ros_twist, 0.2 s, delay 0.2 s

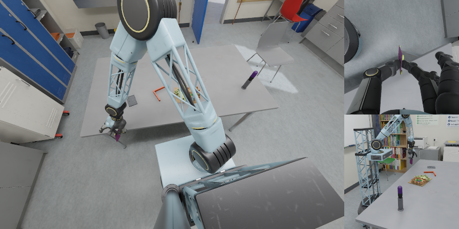R 390 488 99, -8 37 -93, 47 83 29, 0, tips 0 -12 175, 30 94 176, 0 6 177, -30 94 176. Base. Camera 4 185 884, 47 -13 -88, -26 -96 0

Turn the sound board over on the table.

twist: {linear: {x: -0.006, y: -0.002, z: -0.001}, angular: {x: 0.39, y: -0.30, z: -0.83}}
gripper: {position: 0.000}
thumb: {thumb_x: 0.000, thumb_y: 0.000, thumb_z: 0.000}
index: {index_x: 0.000, index_y: 0.000, index_z: 0.000}
middle: {middle_x: 0.000, middle_y: 0.000, middle_z: 0.000}
ring: {ring_x: 0.000, ring_y: 0.000, ring_z: 0.000}
cmd_vel: {linear: {x: 0.000, y: 0.000}, angular: {z: 0.00}}
